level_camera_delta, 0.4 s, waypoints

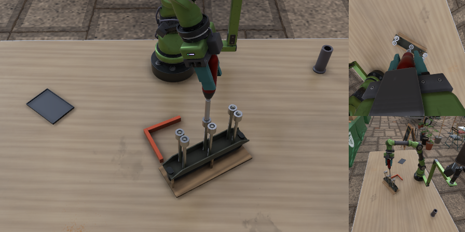R 76 595 598, 32 94 -12, -36 0 -93, 38. Camera 956, -1 78 63, 100 2 0

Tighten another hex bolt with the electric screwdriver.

R502505500500500500491
